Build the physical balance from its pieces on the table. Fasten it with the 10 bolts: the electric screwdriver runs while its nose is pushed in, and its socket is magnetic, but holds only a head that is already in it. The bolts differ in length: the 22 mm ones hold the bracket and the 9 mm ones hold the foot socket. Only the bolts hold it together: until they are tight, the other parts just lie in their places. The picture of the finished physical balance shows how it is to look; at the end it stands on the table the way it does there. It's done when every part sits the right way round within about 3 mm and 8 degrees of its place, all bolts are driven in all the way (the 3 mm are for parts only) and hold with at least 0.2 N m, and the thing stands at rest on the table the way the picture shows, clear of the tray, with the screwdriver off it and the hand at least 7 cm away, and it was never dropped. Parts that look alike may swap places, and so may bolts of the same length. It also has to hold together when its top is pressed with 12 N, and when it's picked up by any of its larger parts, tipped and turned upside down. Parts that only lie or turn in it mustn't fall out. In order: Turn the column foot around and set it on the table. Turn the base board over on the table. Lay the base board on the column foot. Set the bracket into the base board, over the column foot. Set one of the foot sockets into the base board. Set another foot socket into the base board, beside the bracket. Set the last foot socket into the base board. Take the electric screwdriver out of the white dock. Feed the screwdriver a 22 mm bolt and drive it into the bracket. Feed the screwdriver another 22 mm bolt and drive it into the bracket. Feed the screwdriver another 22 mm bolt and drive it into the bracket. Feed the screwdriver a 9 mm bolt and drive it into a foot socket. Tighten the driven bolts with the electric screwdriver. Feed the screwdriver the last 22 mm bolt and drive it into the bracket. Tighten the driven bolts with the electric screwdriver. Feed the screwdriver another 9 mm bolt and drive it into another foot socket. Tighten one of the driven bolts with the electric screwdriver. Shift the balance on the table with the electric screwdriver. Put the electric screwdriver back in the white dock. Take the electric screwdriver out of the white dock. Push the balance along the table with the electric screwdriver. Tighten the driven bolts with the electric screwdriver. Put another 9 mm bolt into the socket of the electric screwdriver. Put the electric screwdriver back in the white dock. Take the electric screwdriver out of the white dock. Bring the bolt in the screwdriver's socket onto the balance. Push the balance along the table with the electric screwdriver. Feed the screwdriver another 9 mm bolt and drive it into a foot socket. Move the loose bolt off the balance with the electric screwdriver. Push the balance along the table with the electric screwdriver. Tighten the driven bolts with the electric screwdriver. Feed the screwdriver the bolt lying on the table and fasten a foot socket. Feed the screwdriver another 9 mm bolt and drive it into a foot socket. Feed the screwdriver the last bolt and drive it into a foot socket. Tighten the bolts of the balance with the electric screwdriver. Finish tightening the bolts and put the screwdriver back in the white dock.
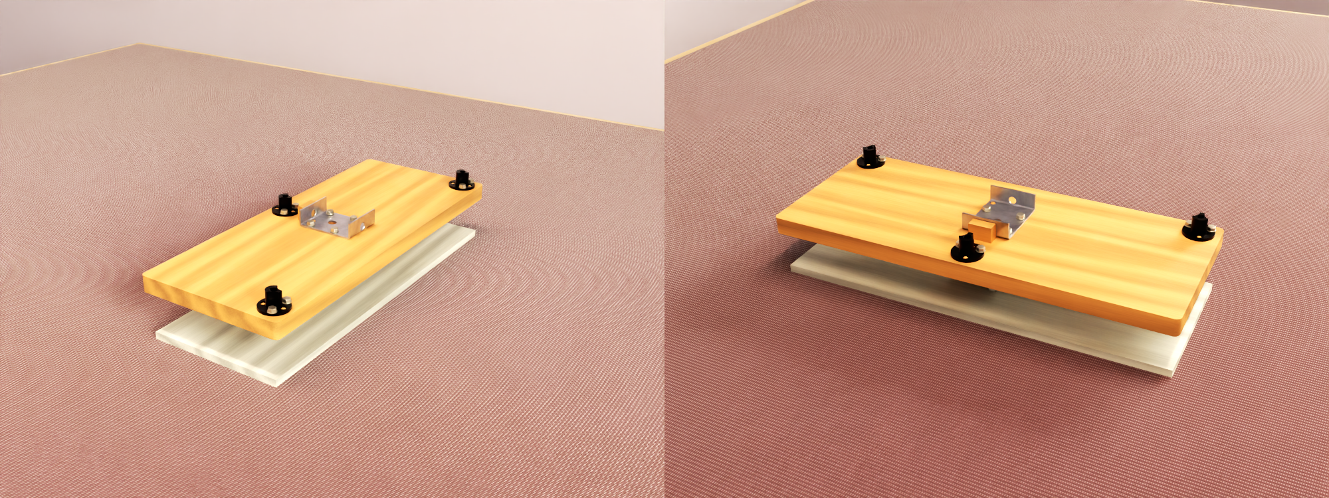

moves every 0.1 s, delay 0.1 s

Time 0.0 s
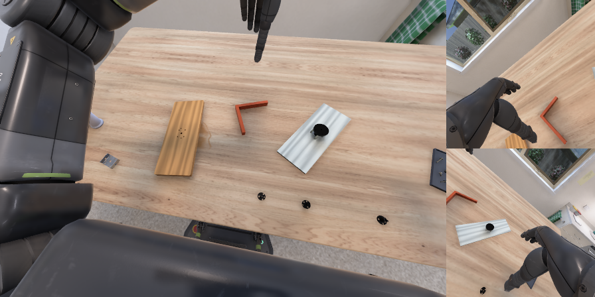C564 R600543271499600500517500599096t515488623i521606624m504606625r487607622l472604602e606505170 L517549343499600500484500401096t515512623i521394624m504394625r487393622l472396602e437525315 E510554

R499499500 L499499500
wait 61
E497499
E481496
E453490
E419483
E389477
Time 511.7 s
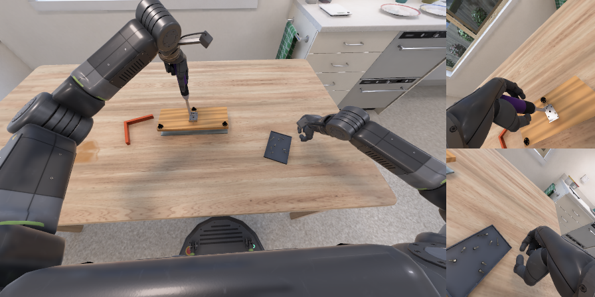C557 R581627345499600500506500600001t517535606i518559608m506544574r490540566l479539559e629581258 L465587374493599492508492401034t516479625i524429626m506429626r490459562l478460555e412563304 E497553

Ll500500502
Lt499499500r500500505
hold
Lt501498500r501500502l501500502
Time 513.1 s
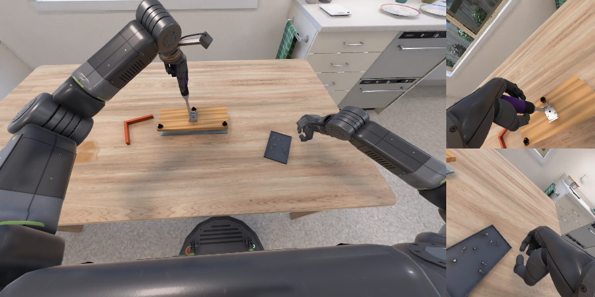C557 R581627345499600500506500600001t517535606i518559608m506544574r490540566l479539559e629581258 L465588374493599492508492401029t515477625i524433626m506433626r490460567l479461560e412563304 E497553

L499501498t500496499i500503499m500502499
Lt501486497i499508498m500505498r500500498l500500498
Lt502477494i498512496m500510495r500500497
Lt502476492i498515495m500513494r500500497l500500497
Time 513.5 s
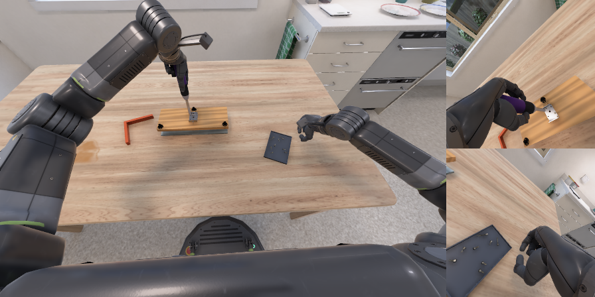C557 R581627345499600500506500600001t517535606i518559608m506544574r490540566l479539559e629581258 L465588373493599492508493401023t516473624i524434626m506434625r490460565l479461558e412563304 E497553

Lt502478493m500512495r500500497
Lr500500497l501499498
Lr500500497l501499498
Lr500500497l501499498e512522501
L499501499t502472490i497517494m499515494l500500498
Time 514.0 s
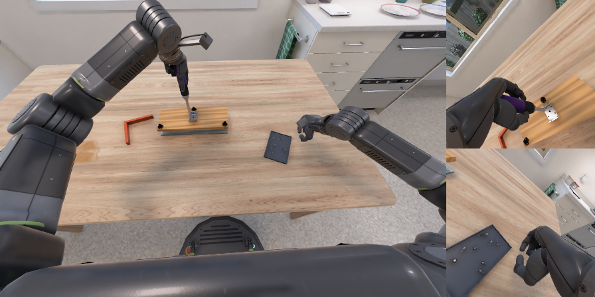C557 R581627345499600500506500600001t517535606i518559608m506544574r490540566l479539559e629581258 L465588373492599492508493401023t516473624i524435625m506435625r490460562l479460555e412563304 E497553

L499504499t502471489i497518494r500500497l500500498
L499505499t503471489l500500498
L498507498t503470488m500515493r500499497l500500498
L498507499l500499498
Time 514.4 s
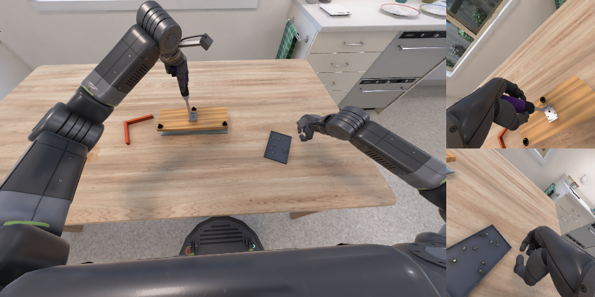C557 R581627345499600500506500600001t517535606i518559608m506544574r490540566l479539559e629581258 L465589373493599492508493401022t515472624i524435625m506435625r490460559l479459553e415570304 E497553

L498507499r500499498
L499508499r500499498
L499509498
hold
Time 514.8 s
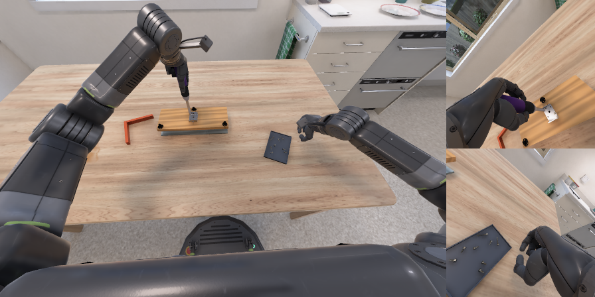C557 R581627345499600500506500600001t517535606i518559608m506544574r490540566l479539559e629581258 L465589374493599493508494401022t515472624i524435625m506435625r490459558l478459551e415570304 E497553

L498510499r500499499
hold
L498510499m499515494
L498511499r500499499
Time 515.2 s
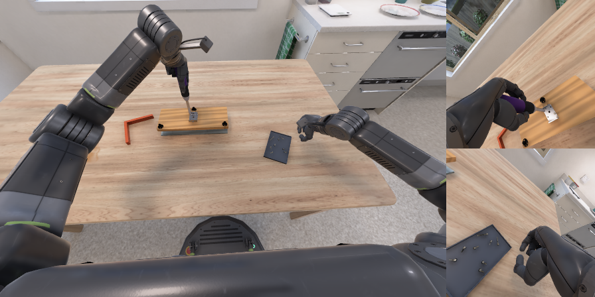C557 R581627345499600500506500600001t517535606i518559608m506544574r490540566l479539559e629581259 L465590374493600493508494400022t515473624i524436625m506435624r490458557l478458551e415570305 E497553

hold
Li497517494
L498511499r500499499
hold
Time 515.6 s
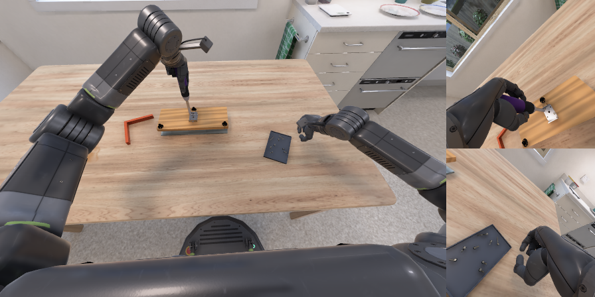C557 R581627345499600500506500600001t517535606i518559608m506544574r490540566l479539559e629581259 L465590374493600493508494400022t515473624i524436625m506435625r490458557l478458551e415570305 E497553

hold
hold
L498511499
hold
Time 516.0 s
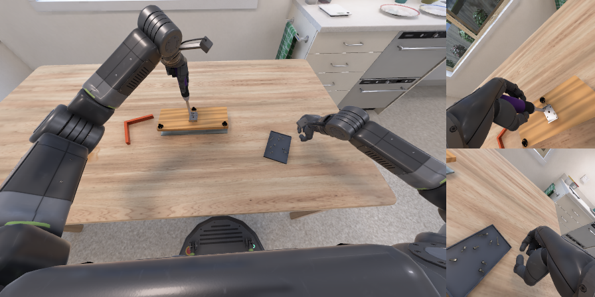C557 R581627345499600500506500600001t517535606i518559608m506544574r490540566l479539559e629581259 L465590374493600493508494400022t515473624i524436625m506435625r490458557l478458551e415570305 E497553

hold
L498511499
hold
L498512499
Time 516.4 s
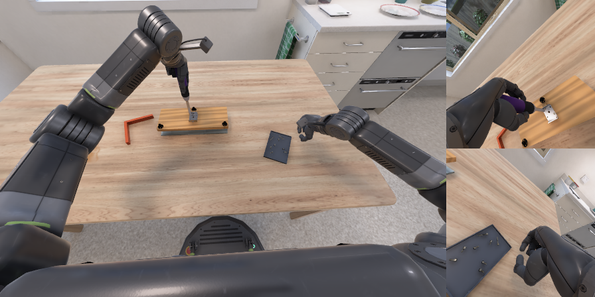C557 R581627345499600500506500600001t517535606i518559608m506544574r490540566l479539559e629581259 L465590374493600493508494400022t515473624i524436625m506435625r490458557l478458551e415570305 E497553

hold
L498511498
hold
L498511499
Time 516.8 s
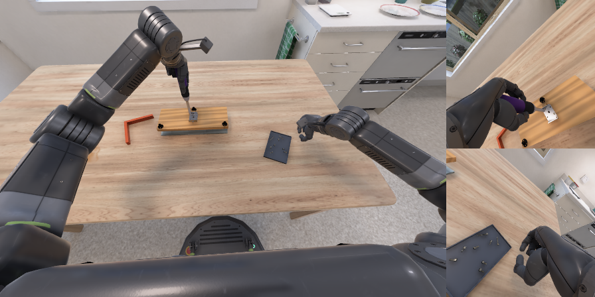C557 R581627345499600500506500600001t517535606i518559608m506544574r490540566l479539559e629581259 L465590374493600493508494400022t515472624i524435625m506435625r490458557l478458551e414571305 E497553

hold
L498511499
hold
L498512499
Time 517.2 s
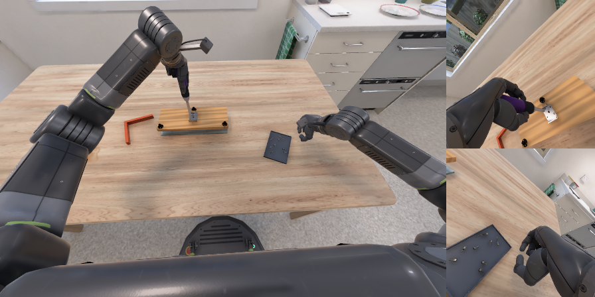C557 R581627345499600500506500600001t517535606i518559608m506544574r490540566l479539559e629581259 L465590374493600493508494400022t515473624i524436625m506435625r490458557l478458551e415571305 E497553

hold
L498511499
hold
L498511499
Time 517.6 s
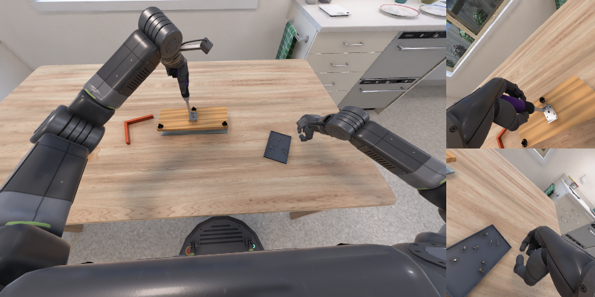C557 R581627345499600501506500600001t517535606i518559608m506544574r490540566l479539559e629581259 L465590374493600493508494400022t515473624i524436625m506435624r490458557l478458551e415571305 E497553

hold
hold
hold
L498511499
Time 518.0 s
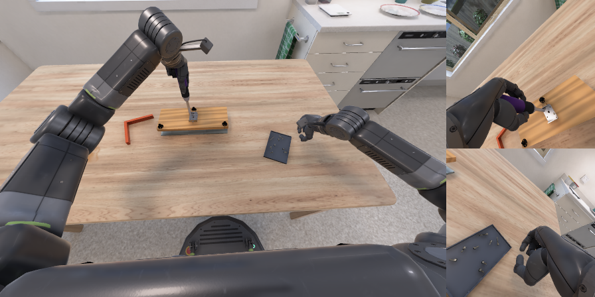C557 R581627345499600500506500600001t517535606i518559608m506544574r490540566l479539559e629581259 L465590374493600493508494400022t515473624i524436625m506435625r490458557l478458551e415571304 E497553

hold
L498512498
hold
L498511499
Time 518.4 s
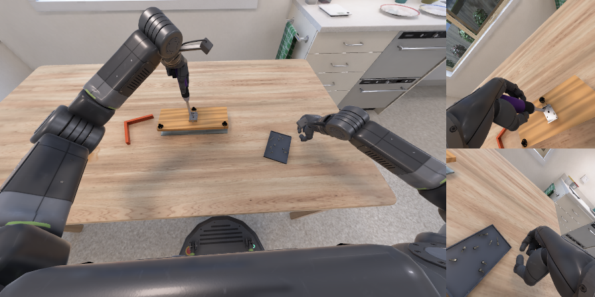C557 R581627345499600500506500600001t517535606i518559608m506544574r490540566l479539559e629581259 L465591374493600493508494400022t515473624i524436625m506435624r490458557l478458551e415571304 E497553

L498511499
hold
hold
L498511499
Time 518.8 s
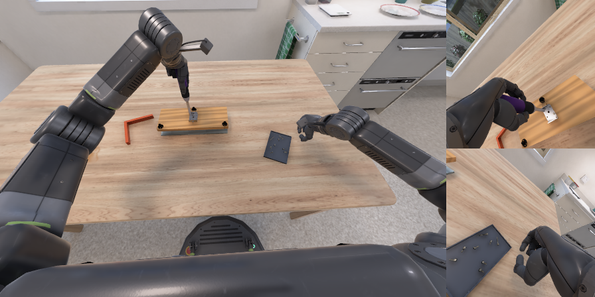C557 R581627345499600500506500600001t517535606i518559608m506544574r490540566l479539559e629581259 L465591374493600493508494400022t515472624i524436625m506435625r490458557l478458551e414571304 E497553

hold
hold
L498511499
hold
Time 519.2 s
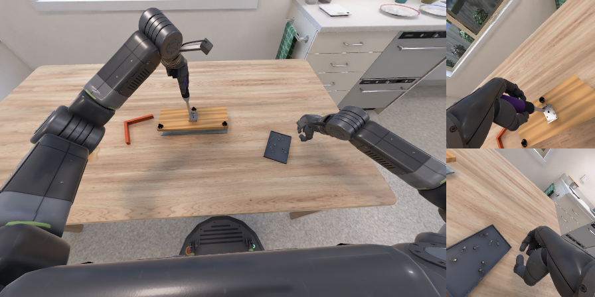C557 R581627345499600500506500600001t517535606i518559608m506544574r490540566l479539559e629581259 L465591374493600493508494401022t515473624i524436625m506435625r490458557l478458551e415571304 E497553

L498512498
hold
L498511499
L498511499
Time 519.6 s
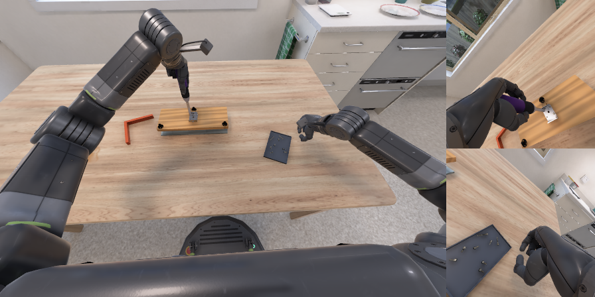C557 R581627345499600501506500600001t517535606i518559608m506544574r490540566l479539559e629581259 L465591374493600493508494400022t515472624i524435625m506435624r490458557l478458551e414571304 E497553

hold
hold
hold
hold
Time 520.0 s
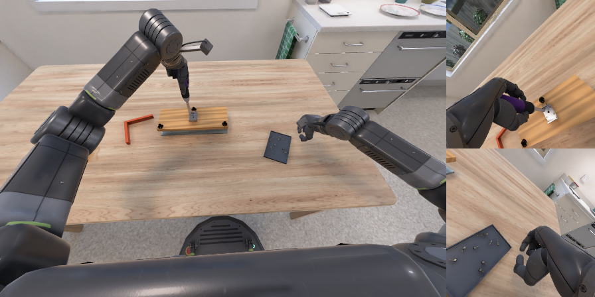C557 R581627345499600500506500600001t517535606i518559608m506544574r490540566l479539559e629581259 L465591374493600493508494400022t515472624i524436625m506435625r490458557l478458551e414571304 E497553

hold
hold
Le558566493
Lt499470488
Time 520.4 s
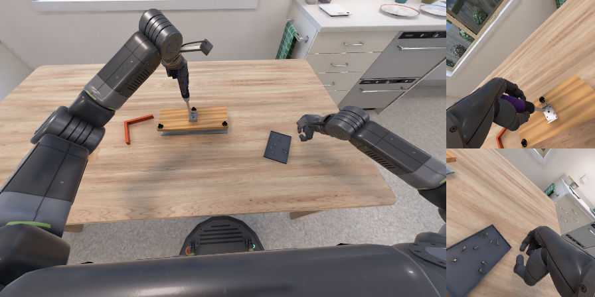C557 R581627345499600500506500600001t517535606i518559608m506544574r490540566l479539559e629581259 L464591374493599493508494401021t520472624i523435625m505437624r490457556l478458551e414571304 E497553

L499512498m501511494
L497511497m501513494
Lm501513494
L498510498
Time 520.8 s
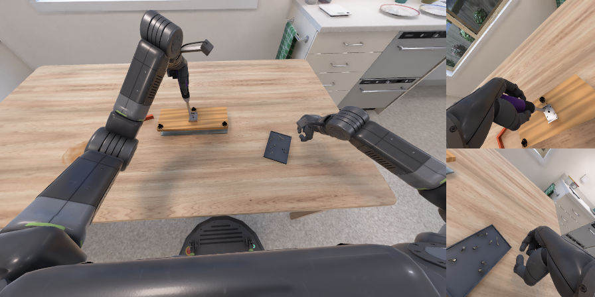C557 R581627345499600500506500600001t517535606i518559608m506544574r490540566l479539559e629581259 L464591374492599493508494401021t520472623i524435625m505436624r490457556l478458551e429587303 E497553

hold
L500511499
hold
hold
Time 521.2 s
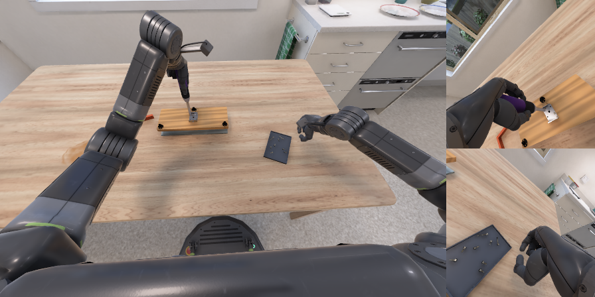C557 R581627345499600500506500600001t517535606i518559608m506544574r490540566l479539559e629581259 L464591374492599493508494401021t520472623i524435625m505436624r490457556l478458551e429587303 E497553

hold
hold
Lt498471489i498516494e505508497
L499507498t498473490i498516495m500512495
L499503498t498474491i498515495m500511495e498500500
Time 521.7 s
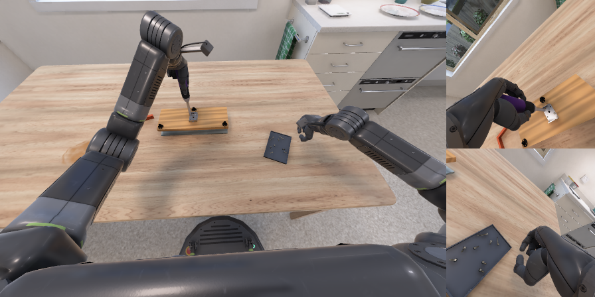C557 R581627345499600500506500600001t517535606i518559608m506544574r490540566l479539559e629581259 L464591374492599493508494401021t520472623i524435625m505436624r490457556l478458551e430587303 E497553

L499500499t498475491i497514495
L499498499t498476492m501511496e494493502
L500498498t498477492m501510496
hold
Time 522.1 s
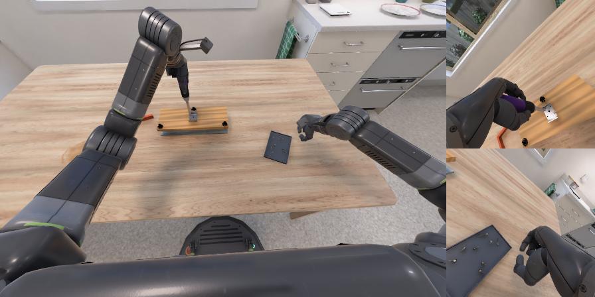C557 R581627345499600500506500600001t517535606i518559608m506544574r490540566l479539559e629581258 L464590373492599492508493401022t520472623i524434625m505436625r490457556l478458551e429586303 E497553

hold
Lt498478493i498515496
hold
Li498514496
hold
